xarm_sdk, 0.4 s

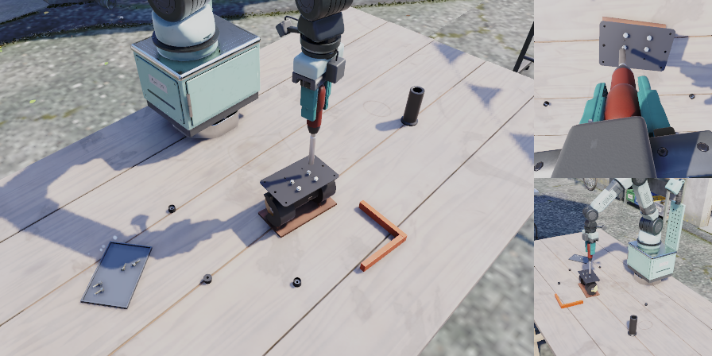R 427 -44 282, 0 0 -100, 15 -99 0, 34. Camera 879 -612 814, -51 49 -71, 70 71 -1
arm.set_servo_cartesian([426.6, -43.9, 281.5, -179.8, 0.0, 8.7])
arm.set_gripper_position(307)

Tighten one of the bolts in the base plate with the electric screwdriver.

arm.set_servo_cartesian([425.9, -48.1, 275.0, -179.9, 0.1, 7.8])
arm.set_gripper_position(0)
